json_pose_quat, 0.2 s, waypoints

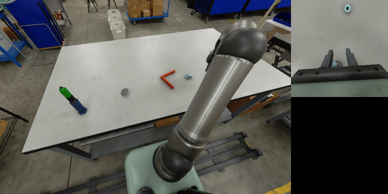R 446 -416 76, 0 -2 -100, -95 32 -1, 36. Base. Camera 5 131 548, 58 -15 -80, -25 -97 0
{"arm": {"position": [0.446, -0.416, 0.076], "rotation": [0.004, 0.581, -0.814, 0.008], "gripper": 0.036}, "base": [0.000, 0.000, 0.000]}

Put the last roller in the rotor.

{"arm": {"position": [0.414, -0.453, 0.075], "rotation": [0.001, 0.516, -0.857, 0.005]}}
